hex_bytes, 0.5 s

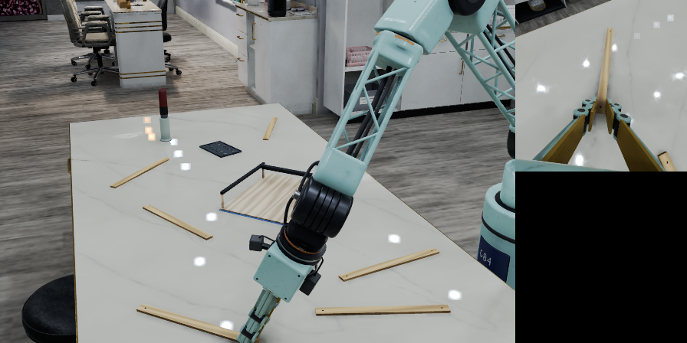R -22 758 1005, -38 91 18, 44 0 90, 22. Base. Camera 786, 0 38 93, 100 1 0

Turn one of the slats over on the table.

9877D35AE7DB611847EB6800800800
